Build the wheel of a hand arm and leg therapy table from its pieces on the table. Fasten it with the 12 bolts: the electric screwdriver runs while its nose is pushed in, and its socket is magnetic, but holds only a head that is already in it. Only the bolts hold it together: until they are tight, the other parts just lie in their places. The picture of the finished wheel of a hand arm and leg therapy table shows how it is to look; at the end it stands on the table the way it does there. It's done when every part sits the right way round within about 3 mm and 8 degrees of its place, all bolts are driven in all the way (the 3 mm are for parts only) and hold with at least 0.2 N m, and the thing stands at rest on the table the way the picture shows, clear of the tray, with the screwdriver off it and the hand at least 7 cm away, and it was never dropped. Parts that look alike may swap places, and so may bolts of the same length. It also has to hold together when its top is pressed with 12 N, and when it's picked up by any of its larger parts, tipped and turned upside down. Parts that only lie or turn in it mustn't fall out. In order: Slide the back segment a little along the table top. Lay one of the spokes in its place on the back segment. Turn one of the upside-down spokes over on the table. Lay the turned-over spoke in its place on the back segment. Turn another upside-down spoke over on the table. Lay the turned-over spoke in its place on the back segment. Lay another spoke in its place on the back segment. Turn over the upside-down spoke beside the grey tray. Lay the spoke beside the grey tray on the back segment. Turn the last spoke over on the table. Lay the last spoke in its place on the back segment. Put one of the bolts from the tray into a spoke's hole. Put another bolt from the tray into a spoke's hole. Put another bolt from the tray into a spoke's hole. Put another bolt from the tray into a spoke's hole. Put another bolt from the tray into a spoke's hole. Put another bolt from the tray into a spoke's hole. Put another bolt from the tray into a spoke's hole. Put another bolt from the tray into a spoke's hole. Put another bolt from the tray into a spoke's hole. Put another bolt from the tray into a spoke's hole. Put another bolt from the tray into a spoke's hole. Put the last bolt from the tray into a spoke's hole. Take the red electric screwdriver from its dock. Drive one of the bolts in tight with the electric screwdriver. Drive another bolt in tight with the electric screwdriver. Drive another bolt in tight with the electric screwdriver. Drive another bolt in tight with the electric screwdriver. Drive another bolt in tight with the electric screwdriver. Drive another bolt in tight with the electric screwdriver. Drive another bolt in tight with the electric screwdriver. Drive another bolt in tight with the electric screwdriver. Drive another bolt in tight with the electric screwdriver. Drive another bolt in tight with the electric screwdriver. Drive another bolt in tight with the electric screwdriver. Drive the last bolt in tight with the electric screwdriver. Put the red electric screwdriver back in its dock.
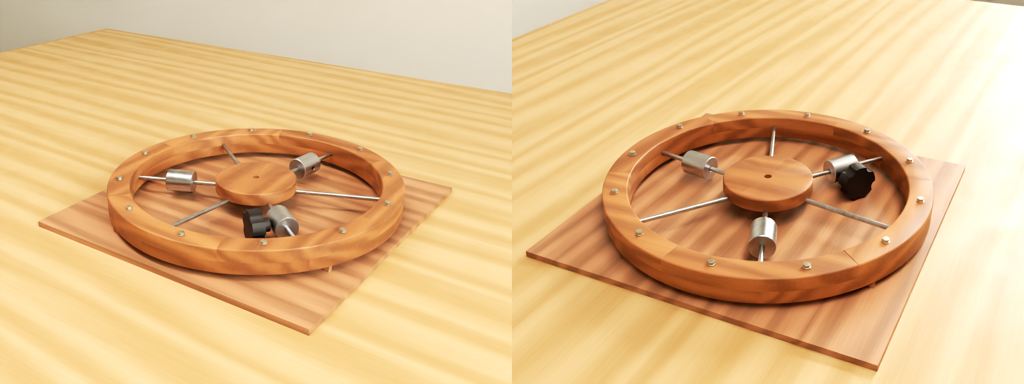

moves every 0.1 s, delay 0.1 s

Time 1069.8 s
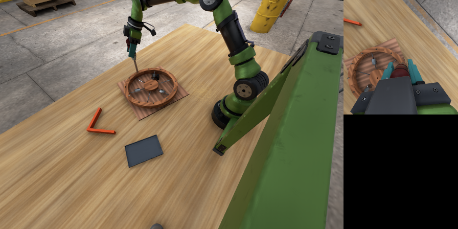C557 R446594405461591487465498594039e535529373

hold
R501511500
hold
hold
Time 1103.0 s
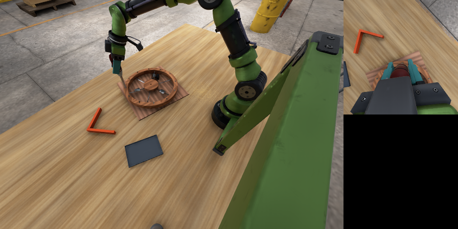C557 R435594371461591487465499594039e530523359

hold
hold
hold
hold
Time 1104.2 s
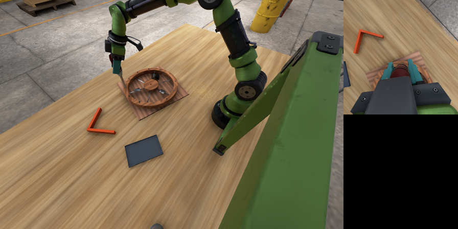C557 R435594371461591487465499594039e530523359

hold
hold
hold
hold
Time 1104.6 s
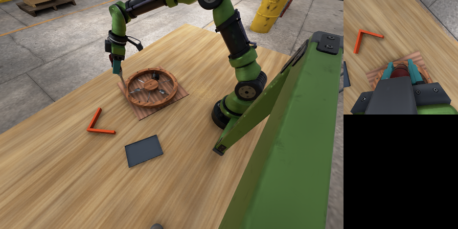C557 R435594371461591487465499594039e530523359

hold
hold
hold
hold
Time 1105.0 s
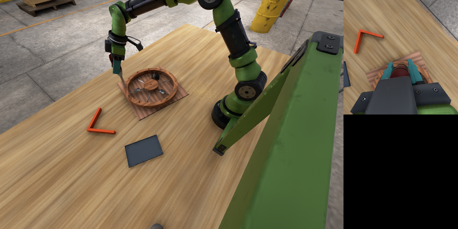C557 R435594371461591487465499594039e530523359

hold
hold
hold
hold
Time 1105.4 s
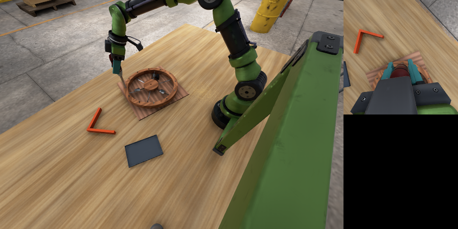C557 R435594371461591487465499594039e530523359

hold
hold
hold
hold
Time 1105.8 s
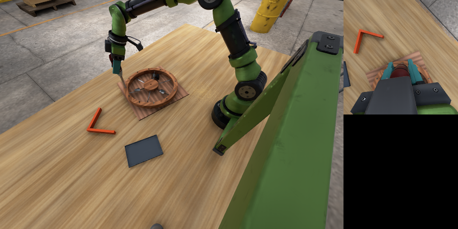C557 R435594371461591487465499594039e530523359

hold
hold
hold
hold
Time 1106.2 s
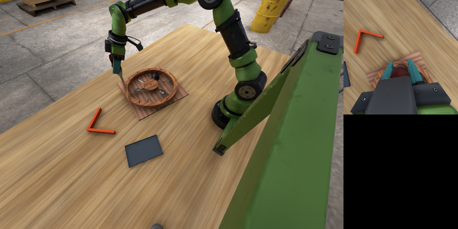C557 R435594371461591487465499594039e530523359

hold
R501505499
R501500499
R501494499
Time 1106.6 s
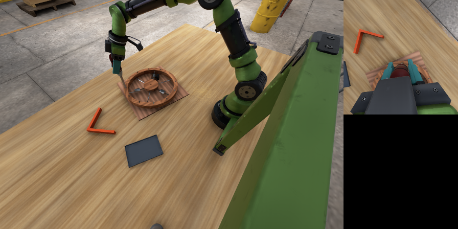C557 R435594371460591487465498594039e530523359

R501490499
R502485498
R503483496
R506487486
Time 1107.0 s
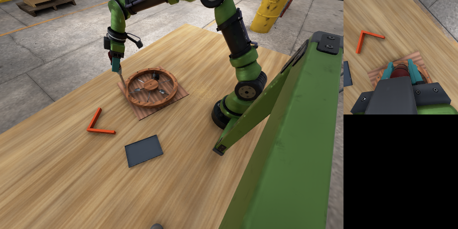C557 R435589371461591487465499594039e532521358

R510491475
R513493469
R514494470
R510497477
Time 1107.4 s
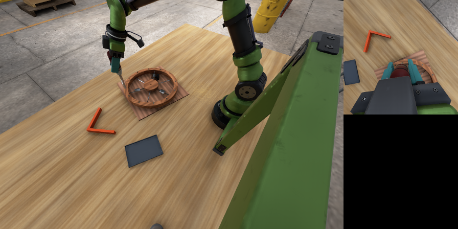C557 R441585359461591487465498594039e538515351

R507500486
R503501493
R501500497
hold
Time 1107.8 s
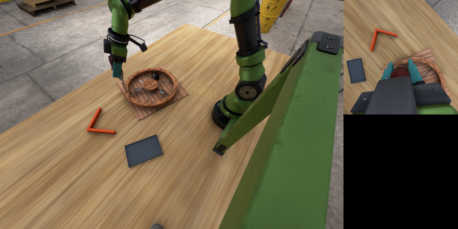C557 R442586355461591487465499594039e539513350

hold
hold
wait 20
R501503500
R502509501
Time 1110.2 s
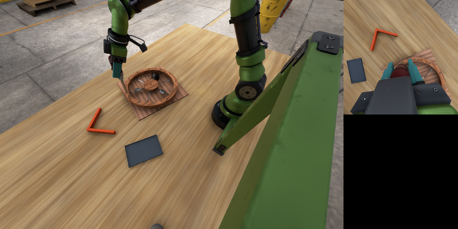C557 R443586355461591487465499594039e539513350

R502512501
R501512500
R500510500
R500507500
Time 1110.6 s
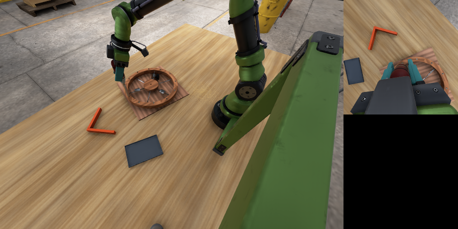C557 R443591355461591487465499594039e538514351

R501508500
R500509500
R500508500
hold
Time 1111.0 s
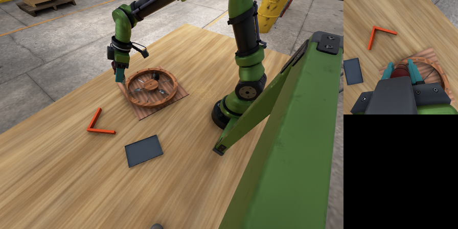C557 R443592355461591487465498594039e538514351

R501508499
R500509499
hold
hold
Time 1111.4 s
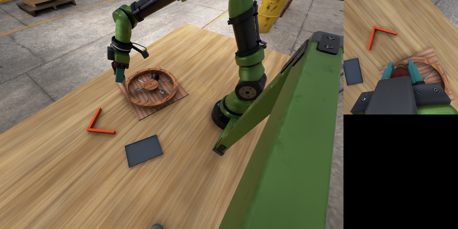C557 R443593355461591487465498594039e538514351

R500508500
R500508500
hold
R501509500
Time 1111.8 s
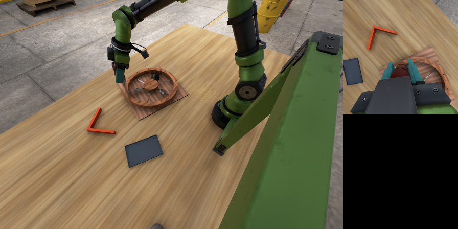C557 R443593355461591487465499594039e538514351

R500509500
hold
hold
R500509500
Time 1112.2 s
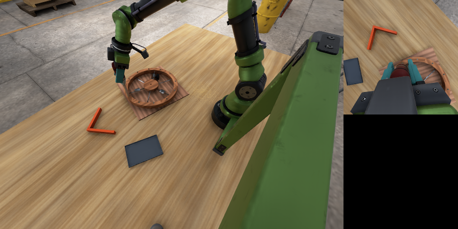C557 R443593355461591487465499594039e538514351

hold
R500509500
hold
R500509500
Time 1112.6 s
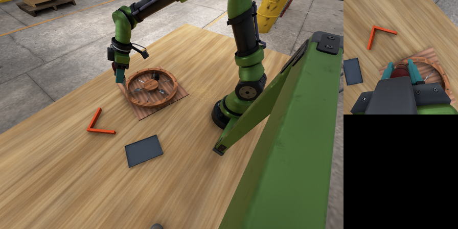C557 R443593355461591487465499594039e538515351

hold
R500509500
hold
hold
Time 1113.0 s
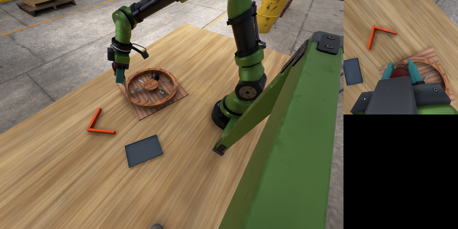C557 R443593355461591487465499594039e538515351

R500509500
hold
hold
R500509500
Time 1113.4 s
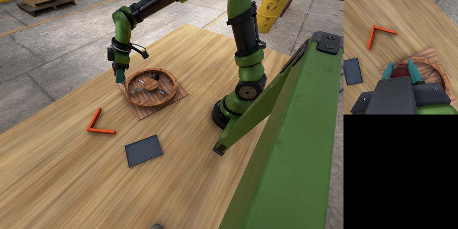C557 R443593355461591487465499594039e537515351

hold
hold
R500509500
hold
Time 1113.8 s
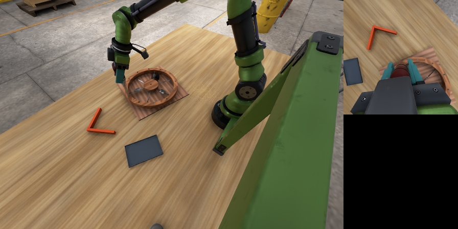C557 R443593355461591487465499594039e537515351

hold
R500509500
hold
hold
